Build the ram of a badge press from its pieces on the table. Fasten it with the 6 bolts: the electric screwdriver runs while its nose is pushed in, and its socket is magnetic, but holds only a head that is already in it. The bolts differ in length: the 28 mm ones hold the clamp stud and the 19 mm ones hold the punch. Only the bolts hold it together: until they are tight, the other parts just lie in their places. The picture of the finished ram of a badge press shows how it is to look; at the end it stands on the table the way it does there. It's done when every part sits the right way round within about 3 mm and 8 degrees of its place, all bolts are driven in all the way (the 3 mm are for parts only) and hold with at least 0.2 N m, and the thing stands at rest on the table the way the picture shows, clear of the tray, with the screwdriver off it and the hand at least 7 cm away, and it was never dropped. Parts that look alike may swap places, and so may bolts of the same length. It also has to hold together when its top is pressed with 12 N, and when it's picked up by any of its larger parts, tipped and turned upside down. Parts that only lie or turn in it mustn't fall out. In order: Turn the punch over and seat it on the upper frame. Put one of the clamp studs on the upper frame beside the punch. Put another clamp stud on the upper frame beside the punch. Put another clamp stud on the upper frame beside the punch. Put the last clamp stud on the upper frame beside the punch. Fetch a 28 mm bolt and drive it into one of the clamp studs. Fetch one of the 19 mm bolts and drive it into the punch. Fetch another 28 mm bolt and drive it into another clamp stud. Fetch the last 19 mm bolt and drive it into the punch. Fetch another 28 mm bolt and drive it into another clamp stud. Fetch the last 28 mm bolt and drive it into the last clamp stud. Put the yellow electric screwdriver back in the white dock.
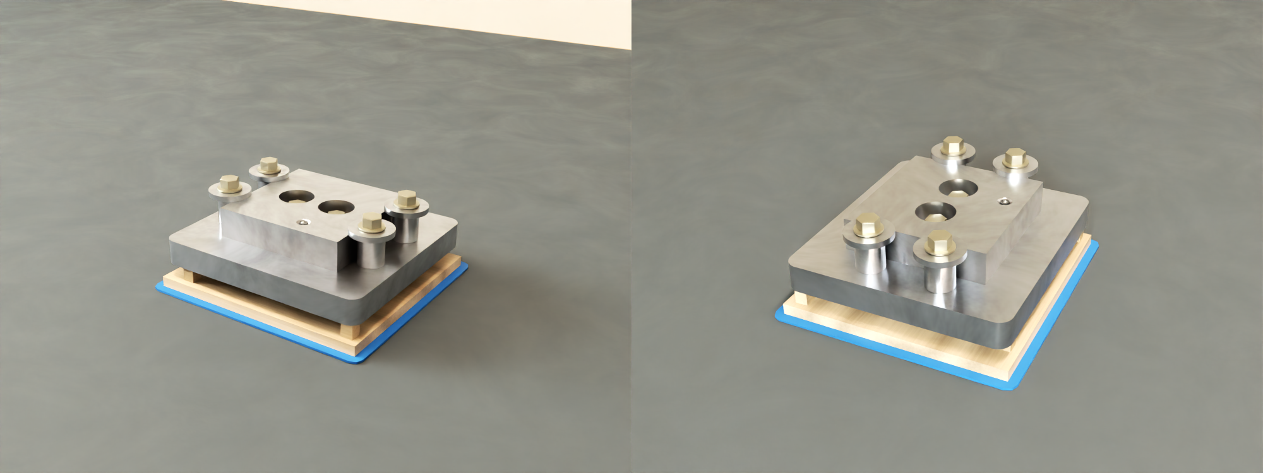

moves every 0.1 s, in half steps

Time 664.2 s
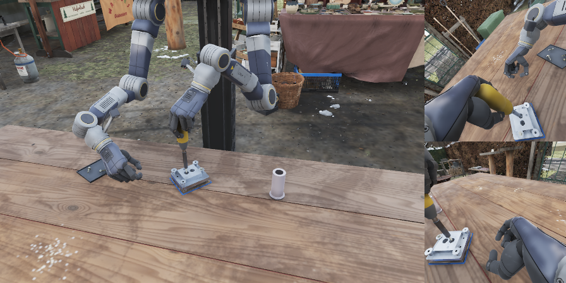C532 R438647438565575516525500403011t518528606i518566608m506544574r490540566l479539559e420610529 L475614445494600505571501570021t517472624i523434626m507438624r490457556l479458551e541612499

hold
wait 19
L500496504
hold
L500500504
L502508502
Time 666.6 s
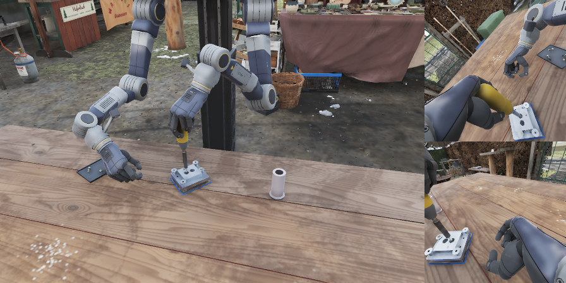C532 R438647438565575516525500403011t518528606i518566608m506544574r490540566l479539559e420610529 L475614445494600505571501570021t517472624i523434626m507438624r490457556l479458551e541612500

L502512500
L502508502
L502504502
L500504502
L500504502
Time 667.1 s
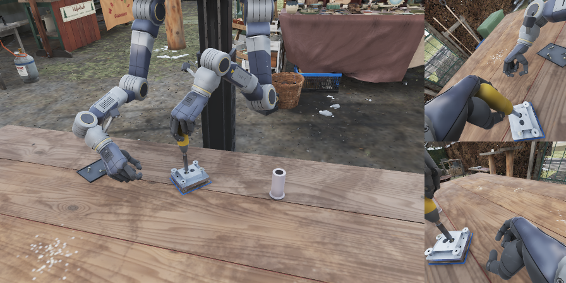C532 R438647438565575516525500403011t518528606i518566608m506544574r490540566l479539559e420610529 L475616445494600505571501570021t517472624i523434626m507438624r490457556l479458551e542613502

Li498512496m500503499
Lt503485496i498513496
Lt503484496
Lm500504499
Lt502483495i499514496
